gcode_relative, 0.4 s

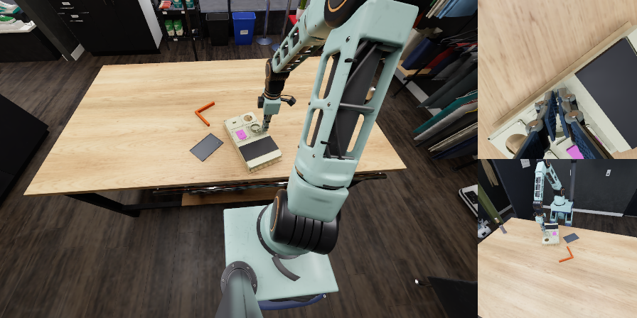R 493 -45 840, -1 0 -100, -100 7 1, 5. Base. Camera -14 129 1427, 50 -5 -87, -9 -100 0

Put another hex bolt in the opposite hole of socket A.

G91 G1 X-0.2 Y0.0 Z-1.6 A0.0 B0.0 C0.0 S0.0
